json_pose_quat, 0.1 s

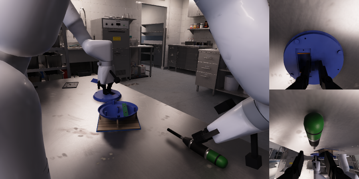R 510 -362 77, 0 70 -72, -100 0 -1, 52. L 485 267 49, 3 7 -100, -97 -23 -4, 22. Camera 101 -587 343, 54 79 -30, 83 -56 1
{"right": {"position": [0.510, -0.362, 0.077], "rotation": [0.267, -0.656, 0.655, 0.263], "gripper": 0.052}, "left": {"position": [0.485, 0.267, 0.049], "rotation": [0.034, -0.784, 0.620, 0.010], "gripper": 0.022}}

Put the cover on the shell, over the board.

{"right": {"rotation": [0.268, -0.656, 0.655, 0.264]}, "left": {"position": [0.485, 0.267, 0.050], "gripper": 0.000}}
